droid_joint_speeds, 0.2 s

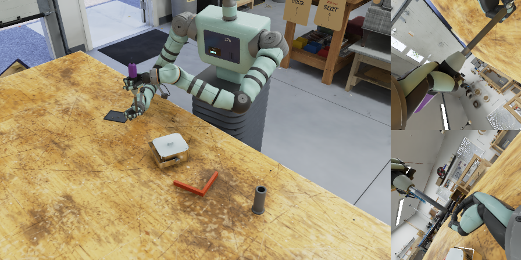R joints 14 27 -18 95 -12 16 131, 541 -151 150, 36 90 26, 93 -37 0, 0, tips 15 33 90, 16 43 91, 6 37 59. L joints 69 14 -47 90 27 -39 -43, 589 -163 315, 96 -26 -6, 26 96 5, 0, tips 30 -54 86, 16 -30 60, 5 -29 60. Torso joints 228. Base. Camera 1424 748 1026, -65 -45 -61, -56 83 0

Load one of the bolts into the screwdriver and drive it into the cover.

[0.00, 0.00, 0.00, 0.00, 0.00, 0.00, 0.00, 1.00, 0.000, 0.000, 0.000, 0.000, 0.000, 0.000, 0.000, 0.000, 0.000, -0.05, 0.00, -0.03, -0.01, -0.02, 0.10, -0.02, 1.00, 0.000, 0.000, 0.000, 0.000, 0.000, 0.000, 0.000, 0.000, 0.000, 0.000, 0.000, 0.000, 0.00]
